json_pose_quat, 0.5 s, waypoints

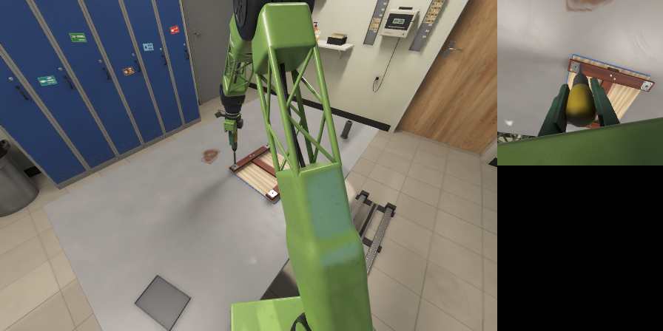R 830 191 178, 1 3 -100, 94 -35 0, 34. Base. Head -5 42. Camera 23 187 748, 74 -7 -67, -9 -100 0
{"arm": {"position": [0.830, 0.191, 0.178], "rotation": [0.009, -0.821, -0.571, -0.011], "gripper": 0.034}, "base": [0.000, 0.000, 0.000], "head": [-0.089, 0.733]}

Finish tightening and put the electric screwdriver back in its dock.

{"arm": {"position": [0.830, 0.191, 0.175], "rotation": [0.011, -0.821, -0.571, -0.013], "gripper": 0.022}, "head": [-0.086, 0.734]}
